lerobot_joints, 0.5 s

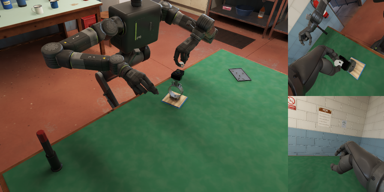R joints 42 86 -42 127 1 -40 117, 531 -345 285, 74 30 -59, 67 -41 62, 20, tips 15 22 124, 15 71 125, 7 43 74, -10 41 66, -22 39 60. L joints 77 18 -52 98 94 -89 -31, 415 -29 245, 5 -4 -100, 26 96 -2, 20, tips 16 -30 124, 24 -65 125, 6 -66 125, -10 -42 60, -21 -40 54. Torso joints 247. Base. Camera 1007 -841 835, -57 52 -64, 67 74 0
{"right_j1.pos": 42.0, "right_j2.pos": 85.5, "right_j3.pos": -42.2, "right_j4.pos": 126.9, "right_j5.pos": 0.9, "right_j6.pos": -40.4, "right_j7.pos": 116.5, "right_grip.pos": 21, "right_thumb_x.pos": 15.0, "right_thumb_y.pos": 22.4, "right_thumb_z.pos": 123.8, "right_index_x.pos": 15.3, "right_index_y.pos": 71.2, "right_index_z.pos": 125.2, "right_middle_x.pos": 6.5, "right_middle_y.pos": 43.3, "right_middle_z.pos": 73.7, "right_ring_x.pos": -10.0, "right_ring_y.pos": 40.6, "right_ring_z.pos": 65.9, "right_little_x.pos": -21.6, "right_little_y.pos": 39.2, "right_little_z.pos": 59.8, "left_j1.pos": 76.9, "left_j2.pos": 18.4, "left_j3.pos": -52.3, "left_j4.pos": 98.0, "left_j5.pos": 94.1, "left_j6.pos": -88.7, "left_j7.pos": -31.5, "left_grip.pos": 21, "left_thumb_x.pos": 15.9, "left_thumb_y.pos": -30.4, "left_thumb_z.pos": 124.2, "left_index_x.pos": 23.6, "left_index_y.pos": -65.1, "left_index_z.pos": 125.2, "left_middle_x.pos": 6.3, "left_middle_y.pos": -65.7, "left_middle_z.pos": 125.0, "left_ring_x.pos": -9.6, "left_ring_y.pos": -41.9, "left_ring_z.pos": 59.6, "left_little_x.pos": -21.4, "left_little_y.pos": -40.4, "left_little_z.pos": 54.3, "t1.pos": 246.6, "forward.pos": 0.0, "left.pos": 0.0, "turn_left.pos": 0.0}

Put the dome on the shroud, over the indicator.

{"right_j1.pos": 42.0, "right_j2.pos": 85.5, "right_j3.pos": -42.2, "right_j4.pos": 126.9, "right_j5.pos": 0.9, "right_j6.pos": -40.4, "right_j7.pos": 116.5, "right_grip.pos": 21, "right_thumb_x.pos": 15.1, "right_thumb_y.pos": 22.1, "right_thumb_z.pos": 123.8, "right_index_x.pos": 15.3, "right_index_y.pos": 71.0, "right_index_z.pos": 125.2, "right_middle_x.pos": 6.5, "right_middle_y.pos": 43.6, "right_middle_z.pos": 73.5, "right_ring_x.pos": -10.0, "right_ring_y.pos": 41.1, "right_ring_z.pos": 65.1, "right_little_x.pos": -21.5, "right_little_y.pos": 39.7, "right_little_z.pos": 59.3, "left_j1.pos": 76.2, "left_j2.pos": 15.1, "left_j3.pos": -54.2, "left_j4.pos": 95.5, "left_j5.pos": 91.5, "left_j6.pos": -86.7, "left_j7.pos": -32.5, "left_grip.pos": 5, "left_thumb_x.pos": 15.8, "left_thumb_y.pos": -35.3, "left_thumb_z.pos": 123.1, "left_index_x.pos": 23.1, "left_index_y.pos": -64.1, "left_index_z.pos": 125.1, "left_middle_x.pos": 6.3, "left_middle_y.pos": -62.0, "left_middle_z.pos": 123.6, "left_ring_x.pos": -9.7, "left_ring_y.pos": -42.1, "left_ring_z.pos": 59.3, "left_little_x.pos": -21.0, "left_little_y.pos": -40.1, "left_little_z.pos": 54.6, "t1.pos": 246.5, "forward.pos": -0.1, "left.pos": -0.1, "turn_left.pos": 0.0}
